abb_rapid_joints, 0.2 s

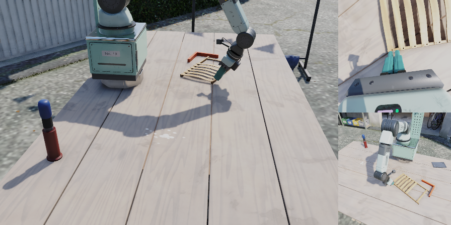R joints -1 66 -2 84 15 58 12, 442 10 36, -45 19 -87, 40 92 0, 6. Camera 402 -1425 634, -11 87 -48, 99 13 0
MoveAbsJ [-0.7,66.0,-1.6,84.4,14.8,57.8,12.1], vmax, fine, tool0;
g_MoveTo 6.2;

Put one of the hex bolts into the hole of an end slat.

MoveAbsJ [-0.6,65.8,-1.5,85.5,14.8,57.0,11.9], vmax, fine, tool0;
g_MoveTo 3.6;
